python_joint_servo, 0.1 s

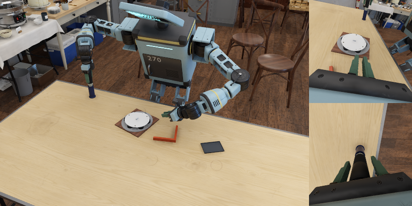R joints 99 106 -88 133 -96 78 -78, 273 -468 149, 0 0 -100, -96 -27 0, 62. L joints 97 55 -99 100 -37 52 -93, 427 138 120, -22 -84 -50, -97 26 -1, 12. Torso joints 432. Base. Camera 1605 540 1090, -76 -30 -58, -37 93 0
right.servo_j([1.723, 1.857, -1.536, 2.328, -1.669, 1.364, -1.361])
right.gripper.move(0.062)
left.servo_j([1.691, 0.955, -1.725, 1.742, -0.648, 0.903, -1.628])
left.gripper.move(0.012)
torso.move(0.432)
base.move(0.000, 0.000, 0.000)

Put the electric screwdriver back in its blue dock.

right.servo_j([1.744, 1.872, -1.471, 2.338, -1.612, 1.428, -1.371])
left.servo_j([1.690, 0.955, -1.724, 1.742, -0.647, 0.904, -1.629])
